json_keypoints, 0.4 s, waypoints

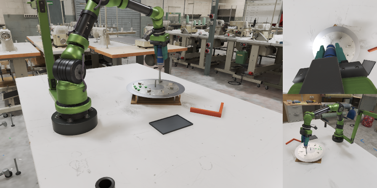R 518 133 201, 24 8 -97, 31 -95 0, 37. Camera -172 -743 401, 51 79 -35, 84 -54 1
{"arm": {"points": [489.4, 123.4, 317.3, 509.7, 159.6, 201.2, 527.0, 105.5, 201.3]}}

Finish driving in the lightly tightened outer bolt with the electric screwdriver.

{"arm": {"points": [489.7, 124.4, 324.7, 515.6, 143.3, 208.6, 521.8, 123.8, 208.6]}}
